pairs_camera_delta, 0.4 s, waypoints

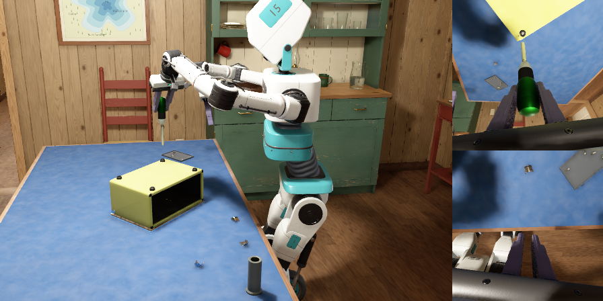R -73 -138 2206, 17 93 32, 1 -33 94, 15. L -266 -173 1877, -28 63 72, -87 15 -47, 38. Base. Camera 829, 1 -95 -33

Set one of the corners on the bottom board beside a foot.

R: position x=+2 y=-1 z=+0 rotation rx=+0.0 ry=-0.1 rz=+0.2 | L: position x=+2 y=-2 z=+0 rotation rx=+0.0 ry=-0.1 rz=+0.2 grip=-37 | base forward=-75 left=+0 turn_left=+0.0
